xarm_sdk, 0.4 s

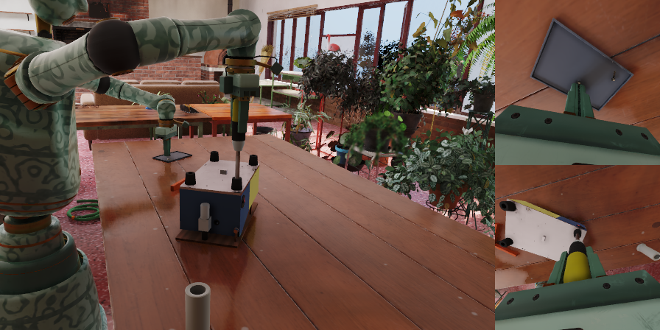R 514 -416 292, 0 0 -100, 0 -100 0, 33. L 506 377 16, 0 0 -100, -63 -77 0, 2. Base. Camera 182 -1217 459, 39 87 -29, 92 -40 4
right.set_servo_cartesian([514.4, -416.4, 291.8, -179.9, -0.1, 0.3])
right.set_gripper_position(252)
left.set_servo_cartesian([506.1, 376.9, 16.0, -180.0, -0.1, -39.3])
left.set_gripper_position(12)
base.move(0.0, 0.0, 0.0)

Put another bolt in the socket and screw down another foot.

right.set_servo_cartesian([512.6, -416.4, 291.2, -179.9, -0.4, 0.3])
right.set_gripper_position(172)
left.set_servo_cartesian([506.2, 376.9, 15.9, -180.0, -0.1, -39.3])
left.set_gripper_position(0)
